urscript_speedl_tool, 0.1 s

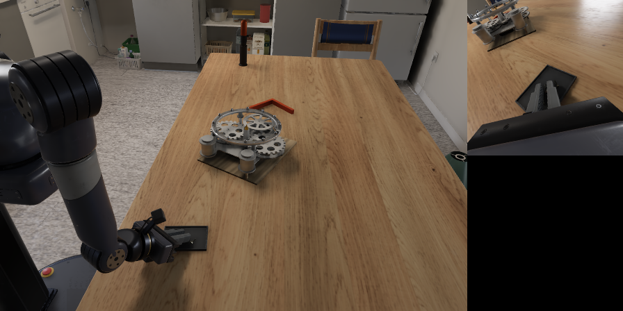R -124 659 589, 56 53 64, 75 1 -66, 11. Base. Camera 1439, 0 57 82, 100 -1 0

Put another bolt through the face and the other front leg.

speedl(in_tool([-0.001, -0.009, 0.013, 0.00, 0.00, 0.00]), a=5)
rq_move(230)
set_base([0.000, 0.000, 0.00])
